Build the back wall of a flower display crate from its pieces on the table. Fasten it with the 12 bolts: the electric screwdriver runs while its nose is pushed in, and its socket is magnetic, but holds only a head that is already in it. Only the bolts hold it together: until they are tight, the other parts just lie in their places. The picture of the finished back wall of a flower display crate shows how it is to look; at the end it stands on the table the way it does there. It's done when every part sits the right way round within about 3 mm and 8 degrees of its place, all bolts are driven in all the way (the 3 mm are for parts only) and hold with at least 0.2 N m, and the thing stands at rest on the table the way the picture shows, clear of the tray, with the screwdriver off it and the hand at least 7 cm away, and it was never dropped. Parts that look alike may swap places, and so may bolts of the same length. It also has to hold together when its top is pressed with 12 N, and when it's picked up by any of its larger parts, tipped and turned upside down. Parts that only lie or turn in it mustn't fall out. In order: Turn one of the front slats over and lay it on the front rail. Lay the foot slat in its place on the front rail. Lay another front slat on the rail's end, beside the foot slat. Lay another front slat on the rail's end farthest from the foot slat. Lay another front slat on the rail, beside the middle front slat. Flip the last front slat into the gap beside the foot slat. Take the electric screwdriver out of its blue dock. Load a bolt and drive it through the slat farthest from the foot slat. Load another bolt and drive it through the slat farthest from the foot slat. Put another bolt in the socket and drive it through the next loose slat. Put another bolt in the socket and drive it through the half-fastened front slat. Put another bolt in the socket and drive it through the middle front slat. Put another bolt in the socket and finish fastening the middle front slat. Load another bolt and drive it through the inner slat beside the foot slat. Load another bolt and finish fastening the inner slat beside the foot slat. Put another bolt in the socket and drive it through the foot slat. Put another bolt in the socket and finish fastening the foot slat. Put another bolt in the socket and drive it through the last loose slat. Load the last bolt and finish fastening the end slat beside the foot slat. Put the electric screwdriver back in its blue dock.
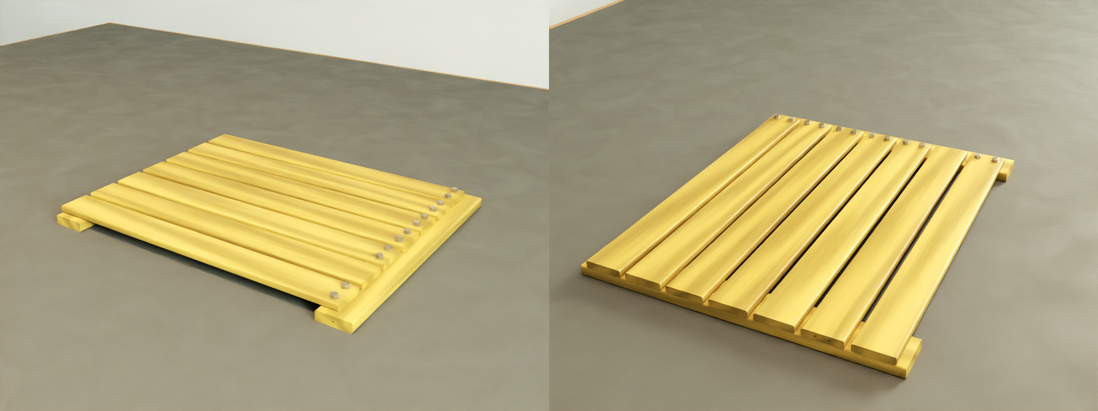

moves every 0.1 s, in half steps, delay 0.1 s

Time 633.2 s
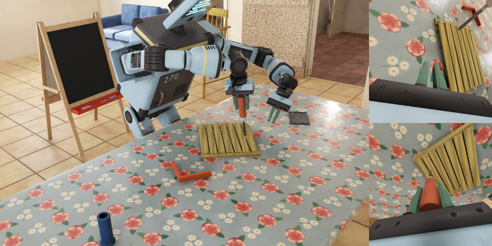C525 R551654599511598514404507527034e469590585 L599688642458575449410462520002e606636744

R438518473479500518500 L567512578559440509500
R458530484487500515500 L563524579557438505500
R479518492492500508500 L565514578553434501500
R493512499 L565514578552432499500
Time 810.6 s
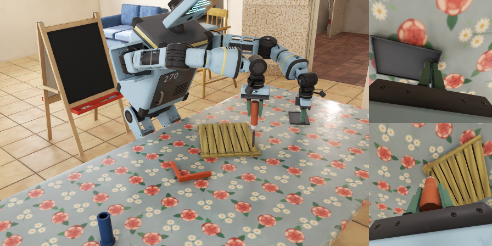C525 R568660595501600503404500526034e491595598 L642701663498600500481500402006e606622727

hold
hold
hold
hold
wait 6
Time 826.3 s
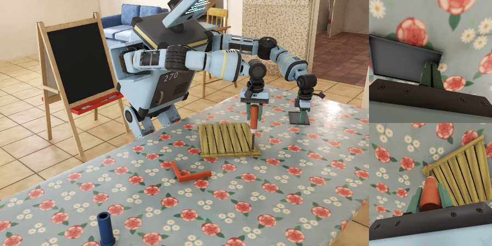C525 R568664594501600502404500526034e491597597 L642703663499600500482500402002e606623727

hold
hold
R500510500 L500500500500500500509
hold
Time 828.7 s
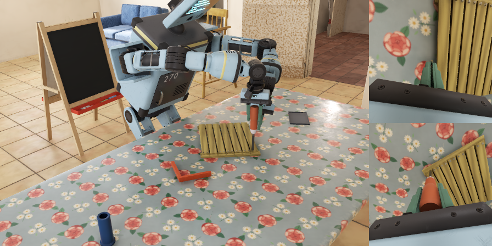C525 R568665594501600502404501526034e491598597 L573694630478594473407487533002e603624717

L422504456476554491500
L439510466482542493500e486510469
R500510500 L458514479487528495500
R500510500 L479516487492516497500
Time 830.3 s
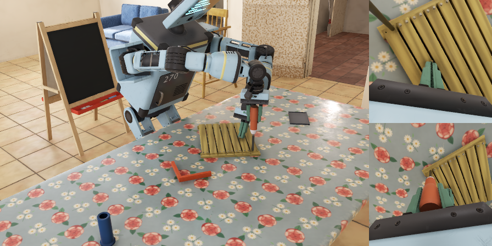C525 R567665594501600502403501526034e491598597 L558699622473590467424500565002e599628709

hold
hold
hold
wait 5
R499502498
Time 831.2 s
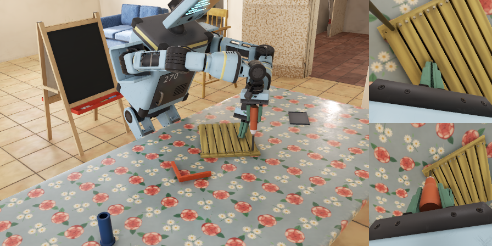C525 R567665594501600502404501526034e491598597 L558699622473590467424500565002e599628709

R499492498
R500482500
R500474500
R500468500
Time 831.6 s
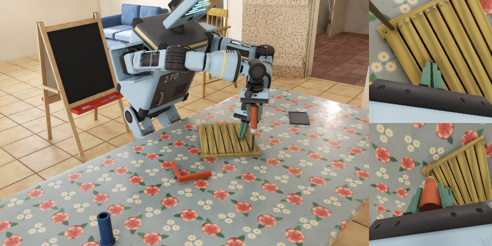C525 R567662594501600502404501526034e491597597 L558699622473590467424500565002e599628709

R501476502
R502472504502500499500 L501500502
R501464506505500496500e492478501 L503494501
R501458513511500491500 L511484500493500505500e507498516
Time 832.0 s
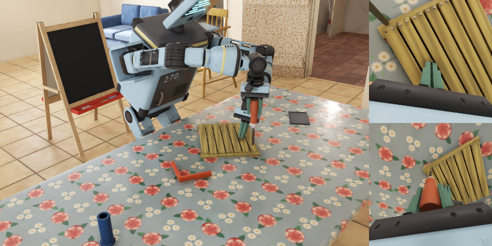C525 R568657595502600504404501526034e491595597 L559699622473591467424500565002e599628709

R500460524520500485500 L521474497486500513500
R504458533527500477500 L537464490473500523500
R502476539533500475500 L552474494464500533500
R504474538529500476500 L568468490459500536500
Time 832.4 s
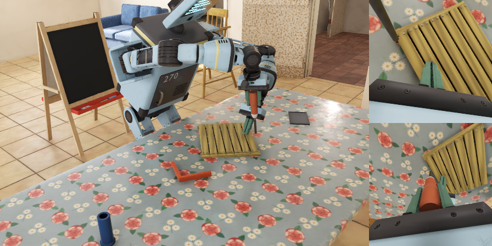C525 R568648601518596522405511528034e482591591 L566692621459578452424500565002e603633721

R503482531522500481500 L569472489459500536500
R503492523516500486500 L558478492463498530500
R501500513509500492500 L542484497472498521500
R501502506 L523490497483500512500
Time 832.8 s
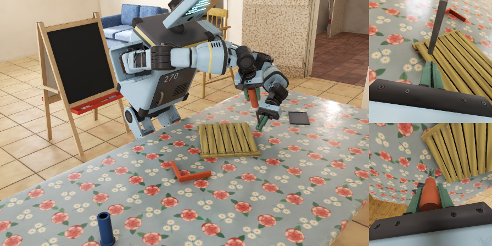C525 R569646607528590534406518529034e477594587 L579687619445553435423500564002e601646730

L508496499
hold
hold
hold
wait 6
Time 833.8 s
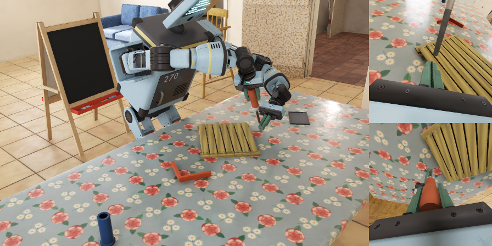C525 R569646607528590534406518529034e477594587 L580687619444550434424501565002e601647731

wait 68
R500504500
R501510497
R503514497
R504512498
R503510501
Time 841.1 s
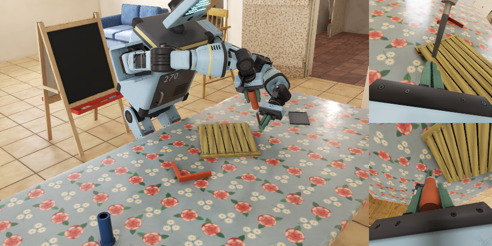C525 R569649606528590534406518529034e477595587 L580687619444550434424501565002e601647730

R502508504
R502506504
R502506504
R503510503
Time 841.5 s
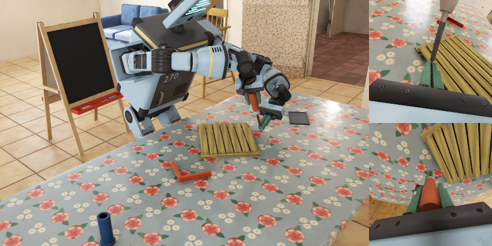C525 R570650607528590534406518529034e478596587 L580687619444550434424501565002e601647730

R505514507
R503514507
hold
R502506504
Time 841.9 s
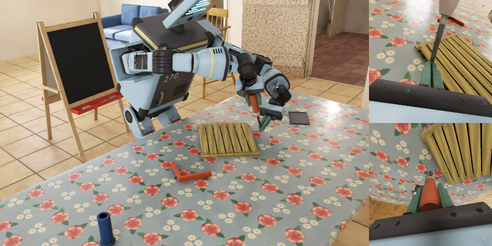C525 R570652608528590534406518529034e478597587 L580688620445551434424500565003e601647731

R503506501
hold
R501506502
R498500501
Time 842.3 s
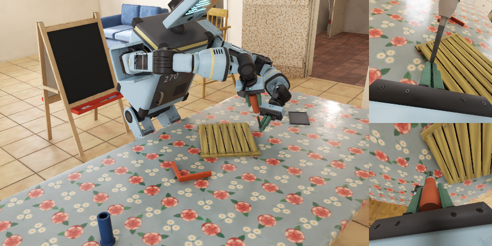C525 R571653608528590534406518529034e479597588 L580688620445551434424500564003e601647731

R497494499
R497492499
hold
hold
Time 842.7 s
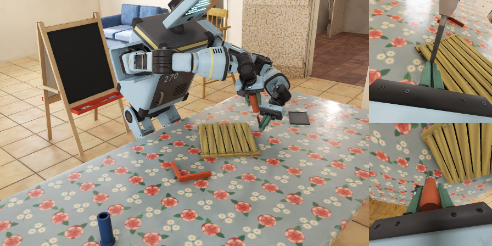C525 R570652607528590534406518529034e478596587 L580687619444550434424501565002e601647731

hold
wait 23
L500498500501500502514
L500498500501500502511
hold
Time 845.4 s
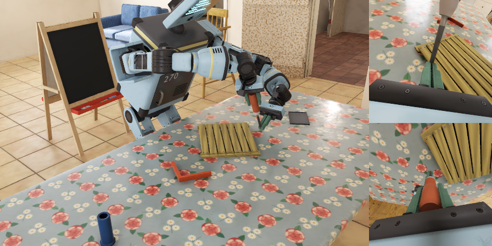C525 R570652608528590534406518529034e478597587 L580687619444550434424500564013e601647730

hold
hold
R499496498 L502500504
R499492498 L506496508
R498490496 L511492515
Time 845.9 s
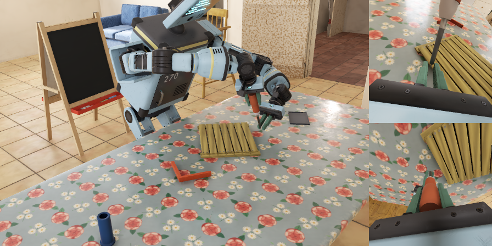C525 R570652607528590534406518529034e478597587 L580686619444550434424500565013e601647731

R497490493499500503500 L515486520
R499494487492500508500 L519484522
R503500481483500512500 L518484521
R505510472476500519500 L514488518
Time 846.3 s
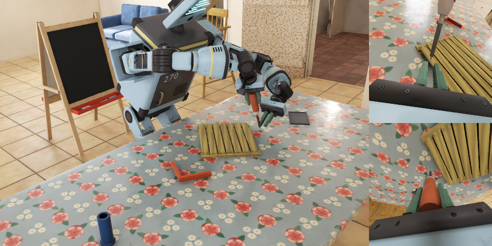C525 R570651606525591532406516529034e479595588 L583684623444550434424500565013e602645734

R508516464470500526500 L509492511
R509522466469500524500 L507496506
R509524470474500520500
R506524478480500515500
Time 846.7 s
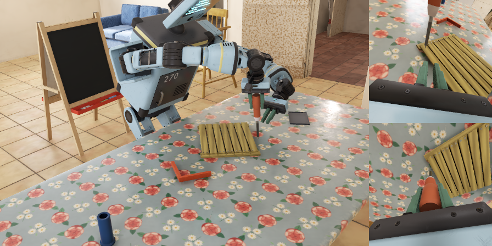C525 R571655598507599510404504526034e492594599 L586682626444550434424500565013e603644737

R503524488489500509500
R500518496495500504500
R499514498
R500506500
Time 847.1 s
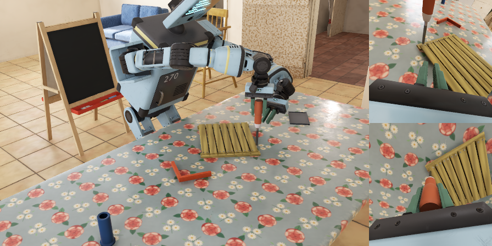C525 R572660596501600503404500526034e495597602 L586682626444550434424500565013e603644737

hold
hold
hold
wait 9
R498500496
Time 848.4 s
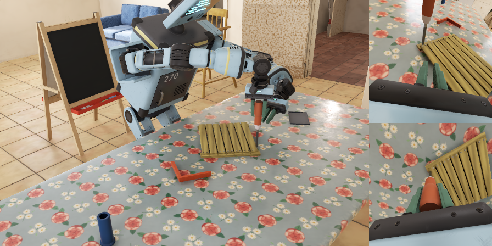C525 R572660596501600503404500526034e495597602 L586682626444550434424500565013e603644737

R499500492
R499500492
R498500495
R499502498
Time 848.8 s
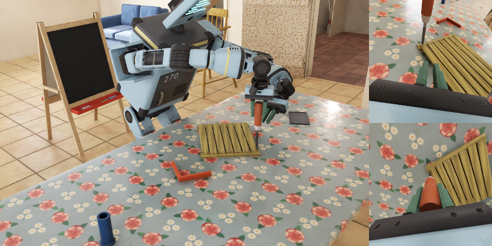C525 R572661594501600503404500526034e495597601 L586682626444550434424500565013e603644737

R500502500
R500502500
R500504500
R500504500
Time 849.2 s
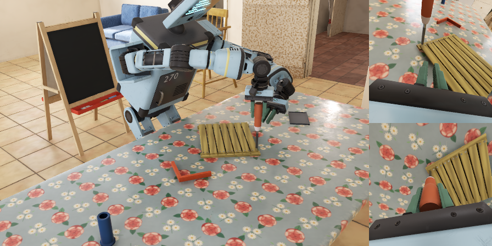C525 R572662594501600503404500526034e495598601 L586682626444550434424500565013e603644737

R500504500
R500504500
R500504500
R500502500
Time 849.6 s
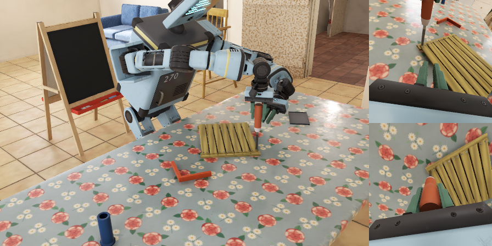C525 R572663594501600503404500526034e495599601 L586682626444550434424500565013e603644737

R500500500498500501500
hold
hold
hold
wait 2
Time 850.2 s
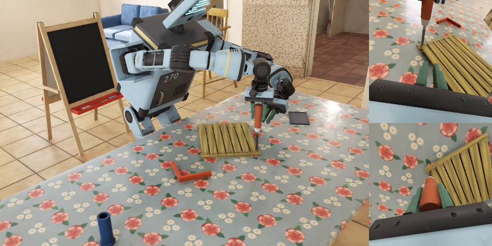C525 R572663594501600503404500526034e496599601 L586682626444550434424500565013e603644737

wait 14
R500502500 L494502501499502498497
R500506500 L482506499501508497496
R499510498 L465514496506518493500
R499512498 L448522492508528488497
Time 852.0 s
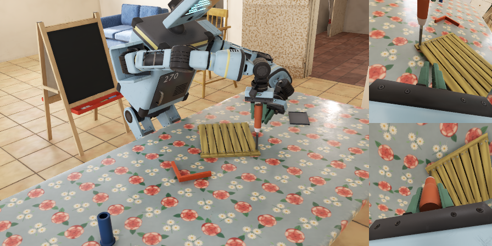C525 R572664594501600502404500526034e496599601 L582683626441552439428501570009e602644734

R499514498 L432530490510536487500
L420536492511542486497
L422536493511544486500
L434532494508538488500e480494435
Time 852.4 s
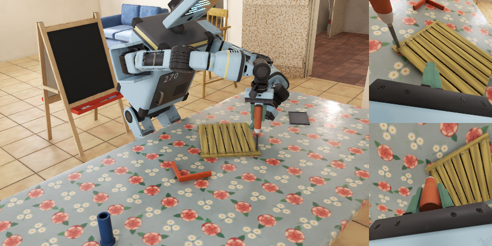C525 R572664594501600503404500526034e496599601 L566690624432563462452501588000e599645720

L451530498505528491500
L471526498505518496500
L487526499504508498500
L496520500
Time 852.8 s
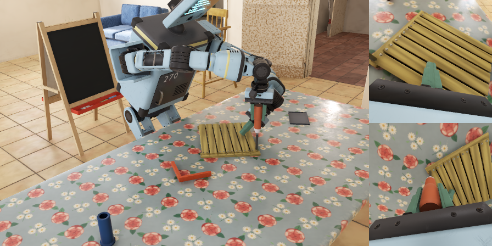C525 R572664594501600503404500526034e496599601 L558696624430567475466500594000e596645712

R499510498 L500516500
L501510497
L501508497
R500510500
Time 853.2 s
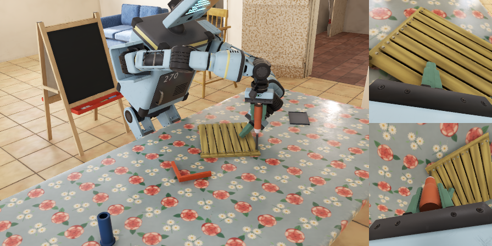C525 R572664594501600503404500526034e496599601 L558699623430566474466500594000e595646712

hold
hold
R499510498
hold
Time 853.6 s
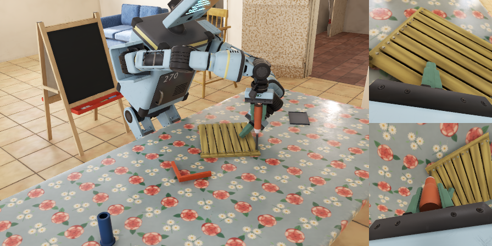C525 R572664594501600502404500526034e496599601 L558699623430566474466500594000e595646712

hold
hold
R500512500
hold
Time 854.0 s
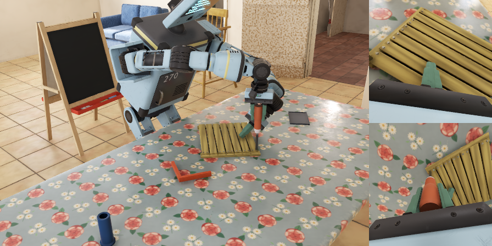C525 R572665594501600502404500526034e496599601 L558699623430566474466500594000e595646712

hold
R499510498
hold
hold
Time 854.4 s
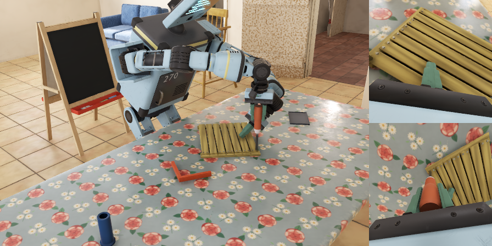C525 R572665594501600502404500526034e496599601 L558699623430566474466500594000e595646712

hold
hold
hold
hold
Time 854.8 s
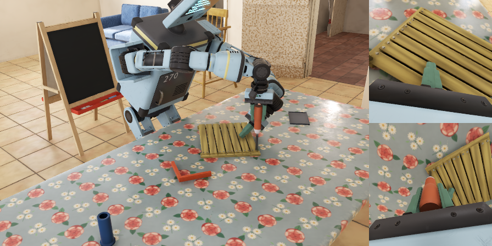C525 R572665594501600502404501526034e496599601 L558699623430566474466500594000e595646712

R499512498
hold
hold
hold
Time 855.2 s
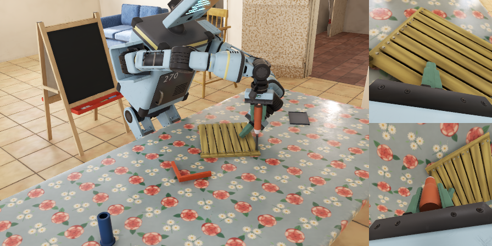C525 R572665594501600502404501526034e496599601 L558699623430566474466500594000e595646712

hold
hold
hold
hold
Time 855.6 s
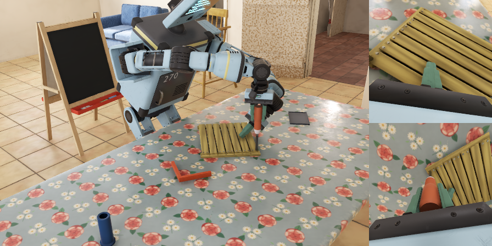C525 R572665594501600503404501526034e496599601 L558699623430566474466500594000e595646712

hold
R499512498
hold
hold
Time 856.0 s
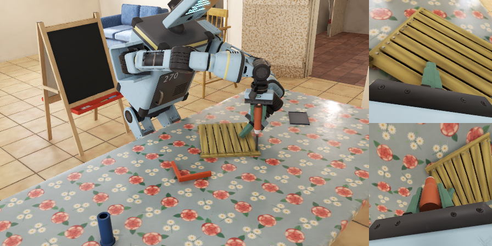C525 R572665594501600503404501526034e496600601 L558699623430566474466500594000e595646712

hold
hold
hold
hold
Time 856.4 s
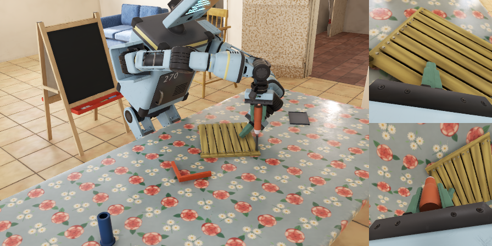C525 R572665594501600503404501526034e496600601 L558699623430566474466500594000e595646712

hold
hold
hold
hold
